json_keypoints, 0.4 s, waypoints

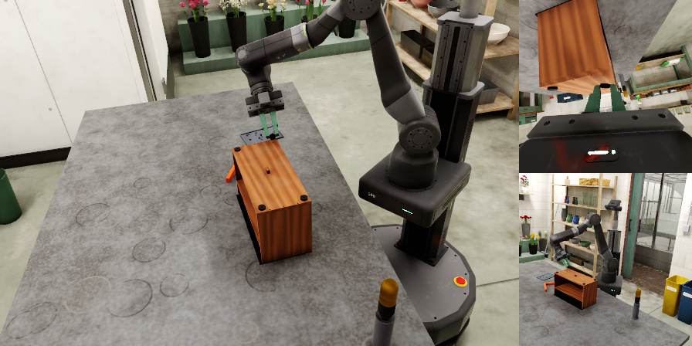R 389 -297 213, 45 65 -61, -77 63 11, 18. Base. Camera 1167 478 867, -55 -60 -59, -69 72 -8
{"arm": {"points": [335.0, -375.1, 286.0, 403.8, -308.4, 211.3, 375.0, -284.7, 215.4]}, "base": [0.0, 0.0, 0.000]}

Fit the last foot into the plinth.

{"arm": {"points": [308.1, -383.6, 236.1, 392.0, -304.7, 200.8, 377.1, -291.4, 200.9]}, "base": [-0.1, 0.0, 0.000]}
